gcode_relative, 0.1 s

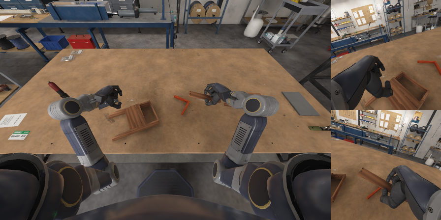R 470 -196 254, 25 42 -87, 97 -5 25, 11, tips 16 29 106, 17 65 107, 6 45 62, -10 43 56, -22 42 51. L 471 222 238, 25 -43 -87, -97 -6 -25, 20, tips 17 -22 106, 17 -71 108, 6 -43 74, -10 -40 65, -21 -39 59. Base. Head 0 55. Camera 105 0 669, 57 0 -82, 0 -100 0

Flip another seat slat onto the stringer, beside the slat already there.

T1 G91 G1 X5.8 Y17.0 Z-6.5 A5.5 B0.8 C1.0 S0.0
T2 G91 G1 X4.9 Y-9.6 Z-4.2 A-5.5 B1.1 C-1.0 S22.1
